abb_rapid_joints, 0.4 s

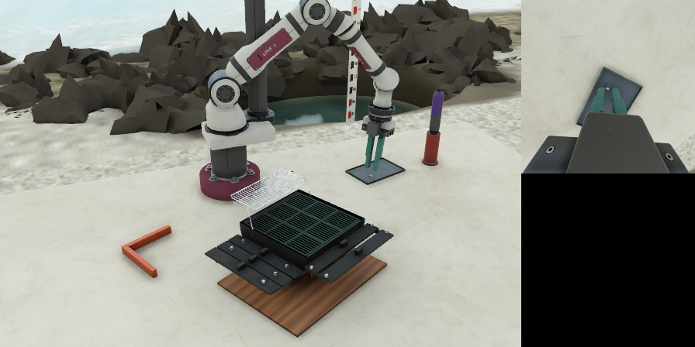R joints -80 45 96 -20 53 123, 89 395 41, 6 -12 -99, -80 -60 3, 14. Camera 1349 -300 773, -85 24 -47, 29 96 -3
MoveAbsJ [-79.9,44.9,96.2,-20.3,53.1,123.3], vmax, fine, tool0;
g_MoveTo 13.6;

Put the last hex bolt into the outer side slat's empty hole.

MoveAbsJ [-79.9,47.6,92.6,-21.2,56.9,142.7], vmax, fine, tool0;
g_MoveTo 11.6;
